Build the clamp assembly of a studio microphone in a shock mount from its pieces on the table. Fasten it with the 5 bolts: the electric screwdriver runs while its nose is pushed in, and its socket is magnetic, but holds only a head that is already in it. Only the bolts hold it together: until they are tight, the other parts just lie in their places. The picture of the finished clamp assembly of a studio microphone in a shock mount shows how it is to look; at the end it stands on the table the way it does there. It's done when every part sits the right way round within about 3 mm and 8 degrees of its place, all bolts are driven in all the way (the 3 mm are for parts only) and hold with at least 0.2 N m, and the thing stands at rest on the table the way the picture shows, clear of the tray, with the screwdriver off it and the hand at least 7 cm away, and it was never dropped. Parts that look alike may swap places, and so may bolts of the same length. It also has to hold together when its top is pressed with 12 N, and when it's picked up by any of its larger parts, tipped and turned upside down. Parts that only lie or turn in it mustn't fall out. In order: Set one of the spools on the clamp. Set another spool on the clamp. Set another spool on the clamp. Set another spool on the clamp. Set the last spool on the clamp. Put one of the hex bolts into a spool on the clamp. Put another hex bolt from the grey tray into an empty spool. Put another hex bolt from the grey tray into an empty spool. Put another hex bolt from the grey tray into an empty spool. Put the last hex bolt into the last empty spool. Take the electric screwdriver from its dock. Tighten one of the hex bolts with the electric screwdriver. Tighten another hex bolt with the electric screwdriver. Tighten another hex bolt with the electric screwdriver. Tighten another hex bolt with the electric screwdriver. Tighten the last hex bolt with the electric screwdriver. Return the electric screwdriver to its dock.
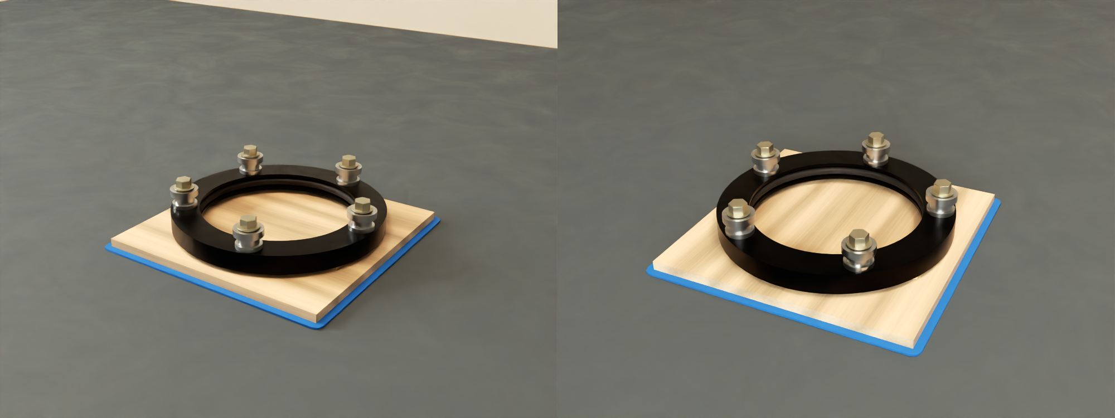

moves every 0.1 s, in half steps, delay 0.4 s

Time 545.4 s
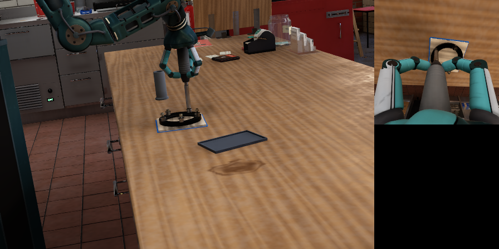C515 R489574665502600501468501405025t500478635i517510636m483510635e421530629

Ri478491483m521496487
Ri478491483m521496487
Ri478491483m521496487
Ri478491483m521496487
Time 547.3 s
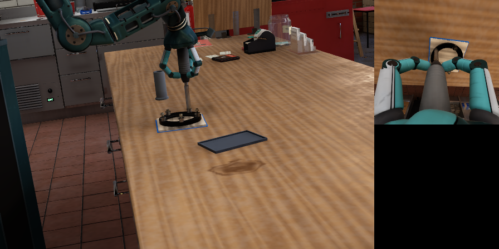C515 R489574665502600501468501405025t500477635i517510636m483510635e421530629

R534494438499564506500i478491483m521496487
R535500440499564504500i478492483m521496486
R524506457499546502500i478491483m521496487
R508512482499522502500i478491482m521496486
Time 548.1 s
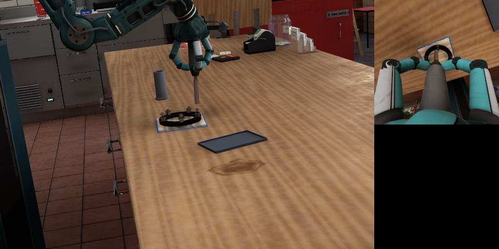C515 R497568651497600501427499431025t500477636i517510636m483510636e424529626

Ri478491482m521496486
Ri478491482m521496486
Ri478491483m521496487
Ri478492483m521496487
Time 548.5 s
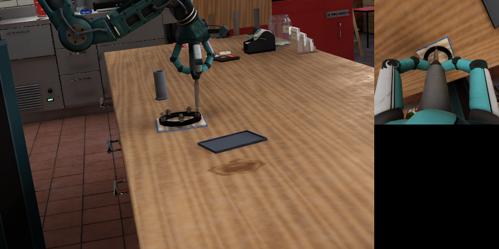C515 R497570650497600501424498436025t500477636i517510636m483510636e423530626

Ri478491482m521496486
Ri478491482m521496486
Ri478491483m521496487
Ri478492483m521496487
Ri478491483m521496487
Ri478491482m521496486
Ri478491482m521496486
Ri478491483m521496487
Ri478491483m521496487
Ri478491483m521496487
Ri478491482m521496486
Ri478491482m521496486
Ri478491483m521496487
Ri478491483m521496487
Ri478491483m521496487
Ri478491482m521496486
Ri478491482m521496486
Ri478491483m521496487
Ri478491483m521496487
Ri478491483m521496487
Ri478491482m521496486
Ri478491482m521496486
Ri478491483m521496487
Ri478491483m521496487
Ri478491483m521496487
Ri478491482m521496486
Ri478491482m521496486
Ri478491483m521496487
Ri478491483m521496487
Ri478491483m521496487
Ri478491482m521496486
Ri478491482m521496486
Ri478491483m521496487
Ri478491483m521496487
Ri478491483m521496487
Ri478491482m521496486
Ri478491482m521496486
Ri478491483m521496487
Ri478491483m521496487
Ri478491483m521496487
Ri478491482m521496486
Ri478491482m521496486
Ri478491483m521496487
Ri478491483m521496487
Ri478491483m521496487
Ri478491482m521496486
Ri478491482m521496486
Ri478491483m521496487
Ri478491483m521496487
Ri478491483m521496487
Ri478491483m521496487
Ri478491483m521496487
Ri478491482m521496486
Ri478491482m521496486
Ri478491483m521496487
Ri478491483m521496487
Ri478491483m521496487
Ri478491483m521496487
Ri478491483m521496487
Ri478491483m521496487
Ri478491483m521496487
Ri478491483m521496487
Ri478491483m521496487
Ri478491483m521496487
Ri478491483m521496487
R496498499501502498500i478491483m521496487
R491500496502506493500i478491483m521496487
R486500493504508491500i478491483m521496487
R484500492506510490500i478491483m521496487
R488500493506508490500i478491483m521496487
R491500496502506493500i478491482m521496487
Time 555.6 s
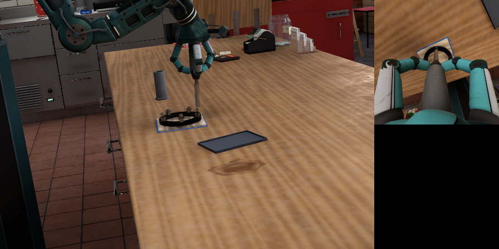C515 R497570650498600501423499436025t500477636i517510636m483510636e422530626

R496500499i478491482m521497487
Ri478491483m521497487
R500500500i478491483m521497487
R500500500i478491483m521497487
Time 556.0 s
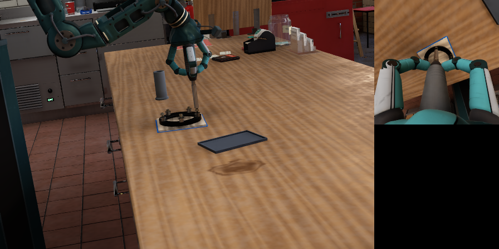C515 R495570648504600504420506441025t500477636i517510636m483510636e415533624

R500502500i478491482m521497487
Ri478491482m521497487
R500500500502500500500i478491483m521497487
R500502500i478491483m521497487
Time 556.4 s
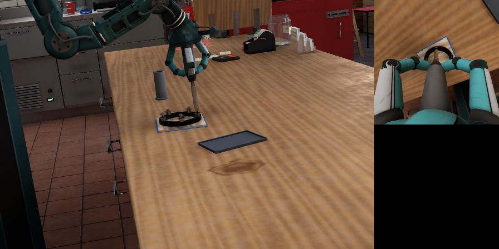C515 R494571648506600505419508442025t500477636i517510636m483510636e413533624

Ri478491483m521497487
R500500500i478491482m521497487
R500500500i478491482m521497487
Ri478491483m521497487
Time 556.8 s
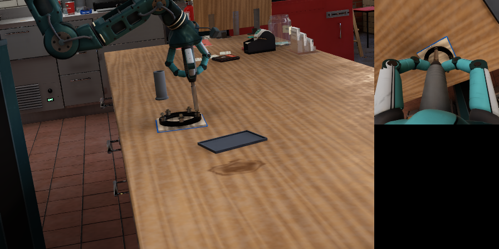C515 R494571648506600506419508442025t500477636i517510636m483510636e413533624

Ri478491483m521497487
Ri478491483m521497487
Ri478491482m521497487
Ri478491482m521497487
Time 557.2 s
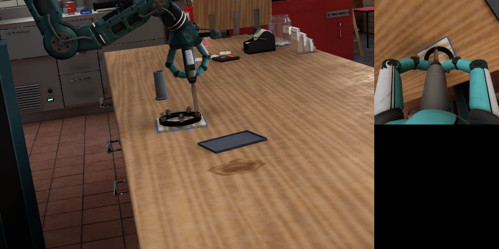C515 R494572648506600506419508442025t500477636i517510636m483510636e413533624

Ri478491483m521497487
Ri478491483m521497487
Ri478491483m521497487
Ri478491482m521497487
Ri478491482m521497487
Ri478491483m521497487
Ri478491483m521497487
Ri478491483m521497487
Ri478491482m521497487
Ri478491482m521497487
Ri478491483m521497487
Ri478491483m521497487
Ri478491483m521497487
Ri478491482m521497487
Ri478491482m521497487
Ri478491483m521497487
Ri478491483m521497487
R500496500i478491483m521497487
Ri478491482m521497487
Ri478491482m521497487
Ri478491483m521497487
R500500500i478491483m521497487
R500502500i478491483m521497487
Ri478491482m521497487
Ri478491482m521497487
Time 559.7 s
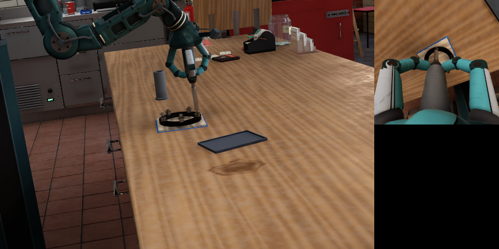C515 R494572648506600506419509442025t500477636i517510636m483510636e413533624

Ri478491483m521497487
Ri478491483m521497487
Ri478491483m521497487
Ri478491482m521497487
Ri478491482m521497487
Ri478491483m521497487
Ri478491483m521497487
Ri478491483m521497487
Ri478491482m521497487
R503502505497500503500i478491482m521497487
R506504509493500506500i478491483m521497487
R507506511491500506500i478491483m521497487
R506508509491500506500i478491483m521497487
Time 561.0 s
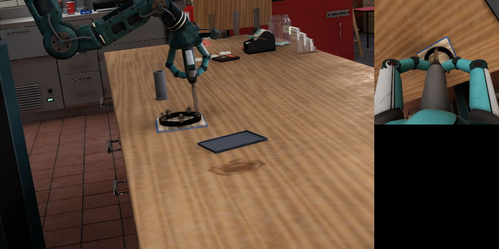C515 R494572648506600506419508442025t500477636i517510636m483510636e413533624

R503510505i478491482m521497487
R500510500i478491482m521497487
R500510498i478491483m521497487
Ri478491483m521497487
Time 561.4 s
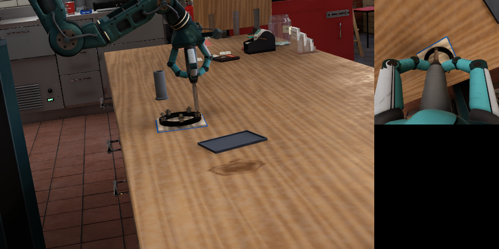C515 R495572650503600500419502442025t500477635i517510636m483510636e417532626

R500510500i478491482m521497487
Ri478491482m521497487
R498510499i478491483m521497487
R498510499i478491483m521497487
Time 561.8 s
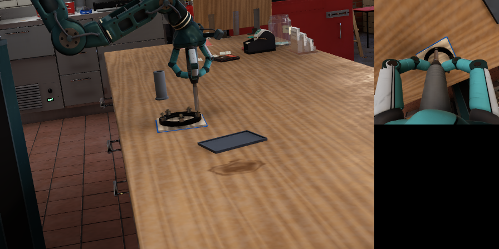C515 R495573650502600499419501442025t500477635i517510636m483510635e418532626

Ri478491483m521497487
R500510500i478491483m521497487
Ri478491482m521497487
R500510500i478491483m521497487
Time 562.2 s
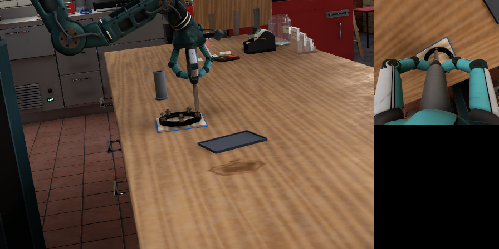C515 R495573650502600499419501442025t500477635i517510636m483510635e418532626

Ri478491483m521497487
Ri478491483m521497487
R500510498i478491483m521497487
Ri478491483m521497487
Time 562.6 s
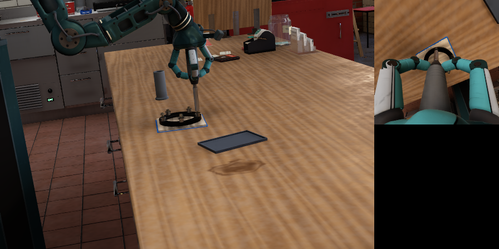C515 R495573650502600499419501442025t500477635i517510636m483510635e418532626

Ri478491482m521497487
R500510500i478491482m521497487
R500512500i478491483m521497487
Ri478492483m521497487
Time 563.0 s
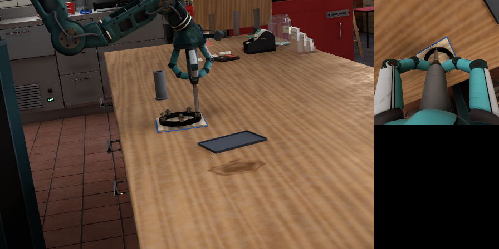C515 R496574650502600499419501442025t500477635i517510636m483510635e418532626

Ri478491483m521497487
R500510498i478491483m521497487
Ri478491483m521497487
Ri478491482m521497487
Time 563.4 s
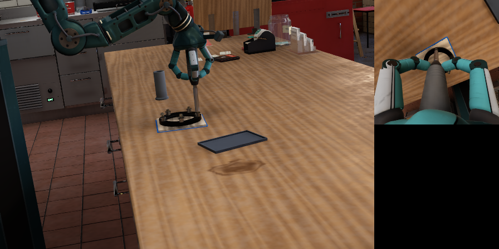C515 R496574650502600499419501442025t500477635i517510636m483510635e418532626

Ri478491482m521497487
R498510500i478491483m521497487
Ri478491483m521497487
R500510498i478492483m521497487
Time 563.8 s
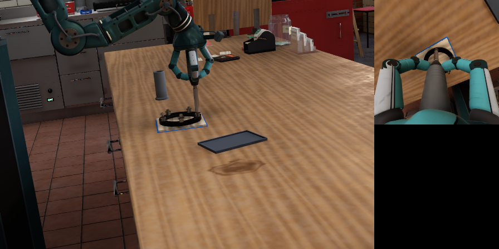C515 R496574650502600499419501442025t500477635i517510636m483510635e418532626

Ri478491483m521497487
Ri478491482m521497487
Ri478491482m521497487
Ri478491482m521497487
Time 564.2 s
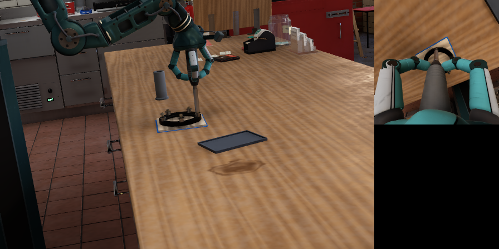C515 R495574650502600499419501442025t500477635i517510636m483510635e418532626

Ri477491482m521497487
Ri478492483m521497487
Ri478492483m521497487
Ri478492483m521497487
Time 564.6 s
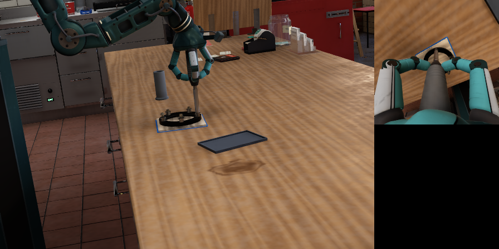C515 R495574650502600499419501442025t500477635i517510636m483510636e418532626

Ri478492483m521497487
Ri478492483m521497487
Ri478492483m521497487
Ri478492483m521497487
Ri478492483m521497487
R500502500i478492483m521497487
R500486500i478492483m521497487
R498470499i478492483m521497487
R497464497t500513490i477491482m521497487
R489466488502500500500i477491482m521497487
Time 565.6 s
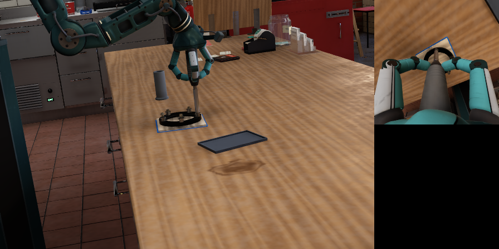C515 R495574650502600499419501442025t500477635i517510636m483510635e418532626

R469478464507500502500i478492483m521497487
R454490445511500503500i478492483m521497487
R451498444511500503500i478491483m521497487
R460502456509500502500i478491482m521497487
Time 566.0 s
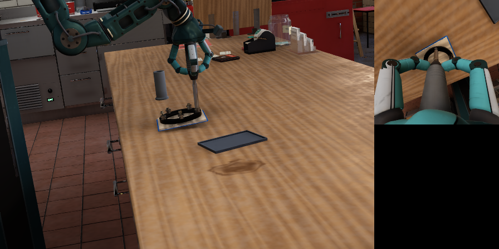C515 R495569650502600499419501442025t500477636i517510636m483510636e418532626

R478510477i478491483m521497487
R492514492i478491483m521497487
Ri478491483m521497487
R500500500i478491482m521497487
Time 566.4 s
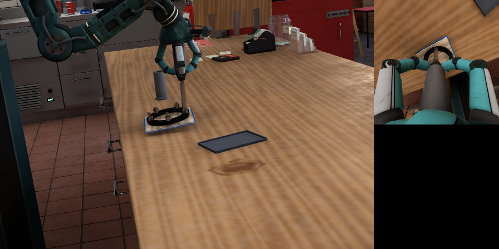C515 R486568639501600507419504442025t500477636i517510636m483510636e411534622

Ri478491482m521497487
Ri478491483m521497487
Ri478491483m521497487
Ri478491483m521497487
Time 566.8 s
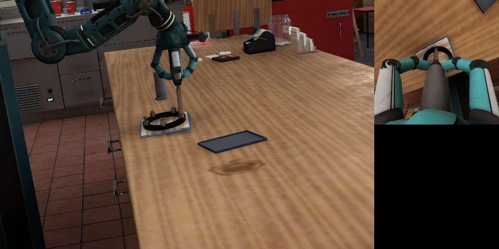C515 R484570637500600507419505442025t500477636i517510636m483510636e407535621

Ri478491482m521497487
Ri478491482m521497487
Ri478491483m521497487
Ri478491483m521497487
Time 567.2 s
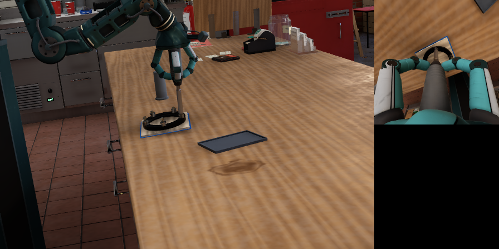C515 R484570637500600507419504442025t500477636i517510636m483510636e407535621

Ri478491483m521497487
Ri478491482m521497487
Ri478491482m521497487
Ri478491483m521497487
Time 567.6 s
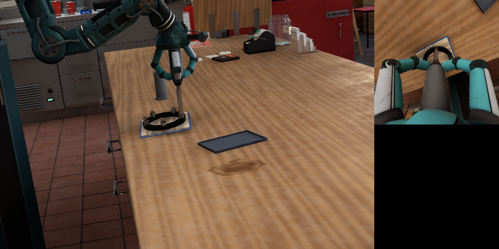C515 R484570637500600507419504442025t500477636i517510636m483510636e407535621

Ri478491483m521497487
Ri478491483m521497487
Ri478491482m521497487
Ri478491482m521497487
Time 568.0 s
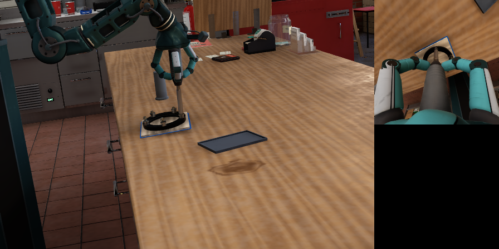C515 R484570637500600507419504442025t500477636i517510636m483510636e407535621

Ri478491483m521497487
Ri478491483m521497487
Ri478491483m521497487
Ri478491482m521497487
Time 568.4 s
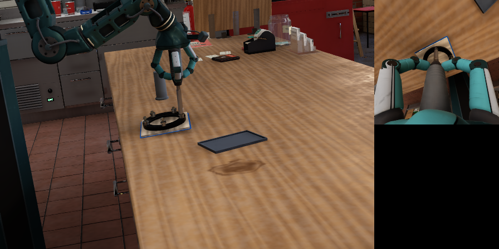C515 R484570637500600507419504442025t500477636i517510636m483510636e407535621

Ri478491482m521497487
Ri478491483m521497487
Ri478491483m521497487
Ri478491482m521497487
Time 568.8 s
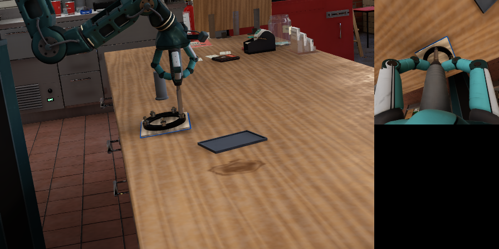C515 R484570637500600507419504442025t500477636i517510636m483510636e407535621

Ri478491482m521497487
Ri478491483m521497487
Ri478491483m521497487
Ri478491482m521497487
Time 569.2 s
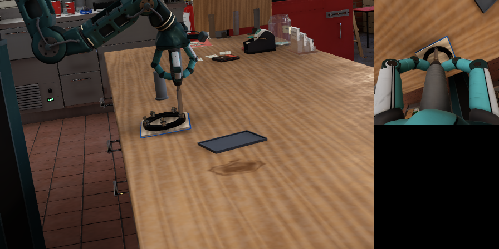C515 R484570637500600507419504442025t500477636i517510636m483510636e407535621

Ri478491482m521497487
Ri478491483m521497487
Ri478491483m521497487
Ri478491482m521497487
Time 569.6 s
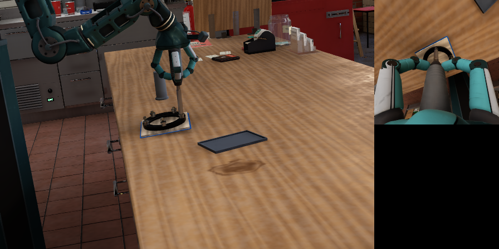C515 R484570637500600507419504442025t500477636i517510636m483510636e407535621

Ri478491482m521497487
Ri478491483m521497487
Ri478491483m521497487
Ri478491482m521497487
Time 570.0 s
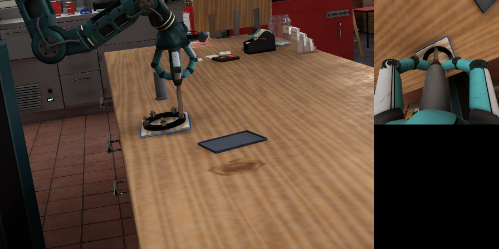C515 R484570637500600507419504442025t500477636i517510636m483510636e407535621

Ri478491482m521497487
Ri478491483m521497487
Ri478491483m521497487
Ri478491482m521497487
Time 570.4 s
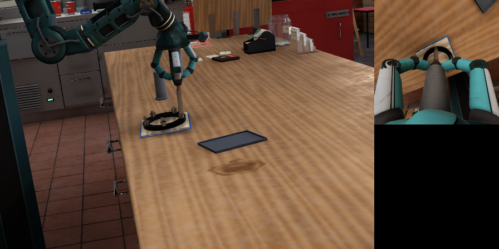C515 R484570637500600507419504442025t500477636i517510636m483510636e407535621

Ri478491482m521497487
Ri478491483m521497487
Ri478491483m521497487
Ri478491482m521497487
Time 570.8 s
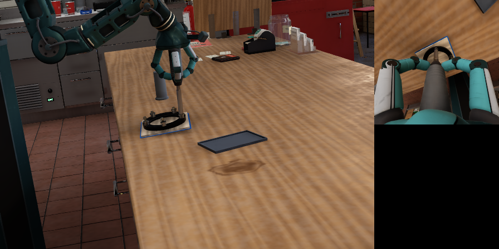C515 R484570637500600507419504442025t500477636i517510636m483510636e407535621

Ri478491482m521497487
Ri478491483m521497487
Ri478491483m521497487
Ri478491482m521497487
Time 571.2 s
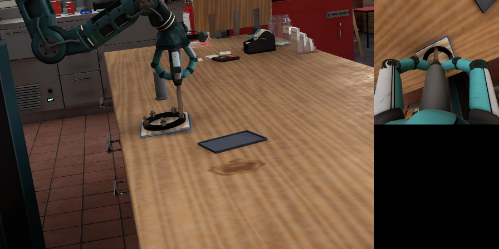C515 R484570637500600507419504442025t500477636i517510636m483510636e407535621

Ri478491482m521497487
Ri478491483m521497487
Ri478491483m521497487
Ri478491482m521497487
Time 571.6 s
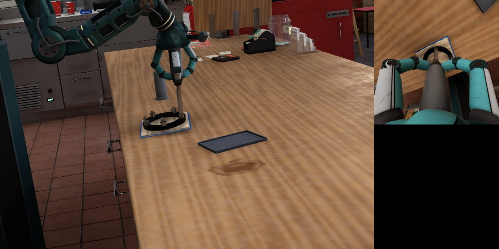C515 R484570637500600507419504442025t500477636i517510636m483510636e407535621

Ri478491482m521497487
Ri478491483m521497487
Ri478491483m521497487
Ri478491482m521497487
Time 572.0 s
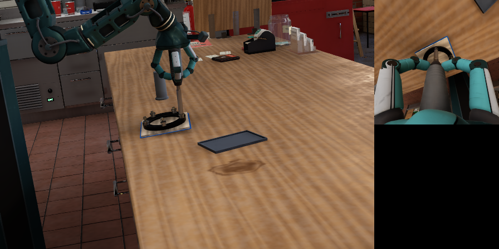C515 R484570637500600507419504442025t500477636i517510636m483510636e407535621

Ri478491482m521497487
Ri478491483m521497487
Ri478491483m521497487
Ri478491482m521497487
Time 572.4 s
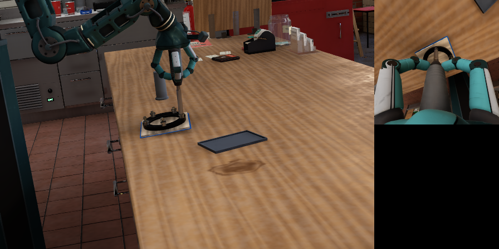C515 R484570637500600507419504442025t500477636i517510636m483510636e407535621

Ri478491482m521497487
Ri478491483m521497487
Ri478491483m521497487
Ri478491482m521497487
Ri478491482m521497487
Ri478491483m521497488
Ri478491483m521497487
Ri478491483m521497487
Ri478491482m521497487
Ri478491482m521497487
Ri478491483m521497487
Ri478491483m521497487
Ri478491483m521497487
Ri478491482m521497487
Ri478491482m521497487
Ri478491483m521497487
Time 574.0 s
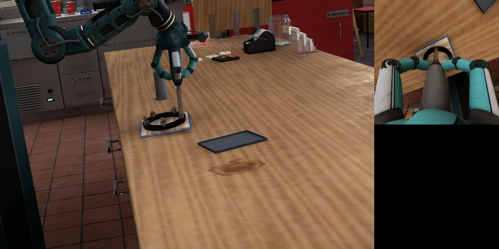C515 R484570637500600507419504442025t500477636i517510636m483510636e407535621

Ri478491483m521497487
Ri478491483m521497487
Ri478491482m521497487
Ri478491482m521497487
Ri478491483m521497487
Ri478491483m521497487
Ri478491483m521497487
Ri478491482m521497487
Ri478491482m521497487
Ri478491483m521497487
Ri478491483m521497487
Ri478491483m521497487
Ri478491482m521497487
Ri478491482m521497487
Ri478491483m521497487
